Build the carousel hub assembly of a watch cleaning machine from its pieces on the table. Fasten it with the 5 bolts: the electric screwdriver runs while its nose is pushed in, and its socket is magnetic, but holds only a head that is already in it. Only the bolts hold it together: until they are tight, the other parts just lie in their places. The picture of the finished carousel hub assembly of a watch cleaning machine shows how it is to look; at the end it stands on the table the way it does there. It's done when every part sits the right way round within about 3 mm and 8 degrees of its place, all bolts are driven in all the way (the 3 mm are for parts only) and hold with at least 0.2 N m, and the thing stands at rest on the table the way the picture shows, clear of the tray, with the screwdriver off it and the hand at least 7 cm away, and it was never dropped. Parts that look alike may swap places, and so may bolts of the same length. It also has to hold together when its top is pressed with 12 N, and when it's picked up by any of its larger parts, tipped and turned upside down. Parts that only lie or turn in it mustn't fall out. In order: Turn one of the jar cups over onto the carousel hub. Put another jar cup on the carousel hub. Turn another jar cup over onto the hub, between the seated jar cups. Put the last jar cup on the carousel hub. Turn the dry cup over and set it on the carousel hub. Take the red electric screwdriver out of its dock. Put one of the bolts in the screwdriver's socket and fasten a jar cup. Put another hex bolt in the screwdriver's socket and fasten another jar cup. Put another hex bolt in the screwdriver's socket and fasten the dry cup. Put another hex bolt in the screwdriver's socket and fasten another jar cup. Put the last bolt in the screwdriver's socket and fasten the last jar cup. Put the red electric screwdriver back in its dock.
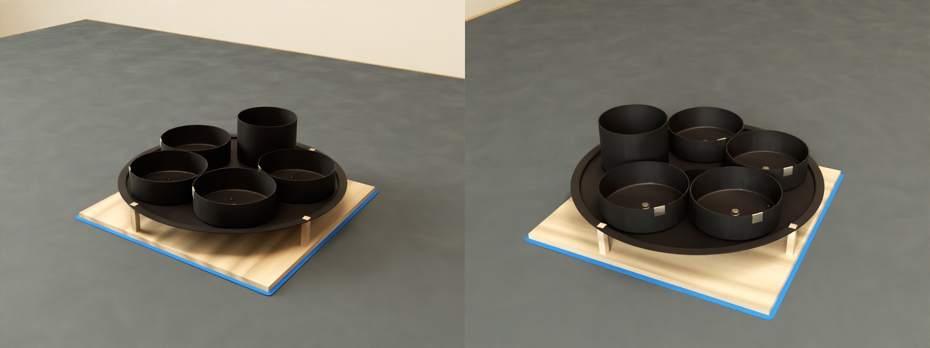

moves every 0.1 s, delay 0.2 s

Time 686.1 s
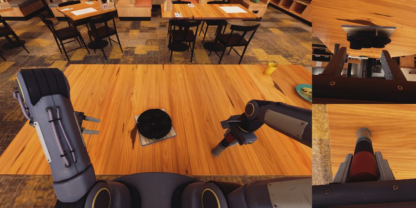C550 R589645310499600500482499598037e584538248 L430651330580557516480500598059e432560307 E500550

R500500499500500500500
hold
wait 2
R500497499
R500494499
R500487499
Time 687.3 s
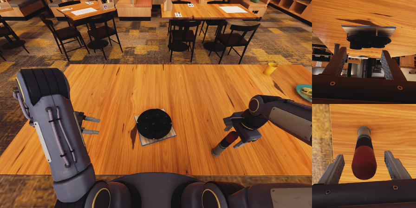C550 R589636310499600500482499598070e584538241 L429651330580557516480500598059e432560307 E500550

R500470499
R500474499
R500480499
R500486499
R500492499
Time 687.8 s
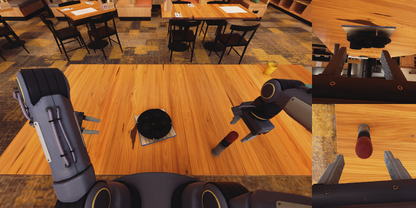C550 R589621310499600500482499598070e585540235 L429651330580557516480500598059e432560307 E500550

R500497499
hold
hold
hold
hold
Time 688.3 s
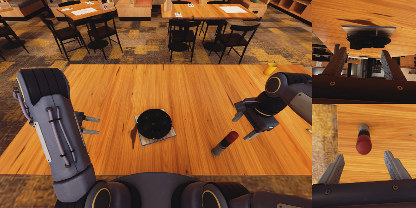C550 R588618310499600500481499598070e585540234 L429651330580557516480500598059e432560307 E500550

hold
hold
hold
hold
hold
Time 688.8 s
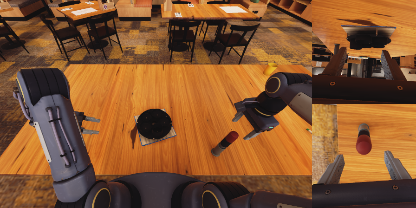C550 R589618310499600500482499598070e585540234 L429651330580557516480500598059e432560307 E500550

done
